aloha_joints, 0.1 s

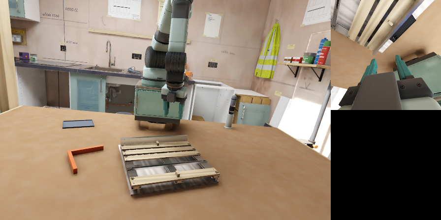R joints -18 30 -9 133 24 33 12, 285 57 925, -25 10 -96, -39 -92 1, 54. Camera 1062 -43 1160, -96 8 -27, 5 99 11
[-0.316, 0.528, -0.151, 2.316, 0.412, 0.576, 0.209, 0.57]

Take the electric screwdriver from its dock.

[-0.464, 0.467, -0.112, 2.386, 0.356, 0.532, 0.247, 0.57]
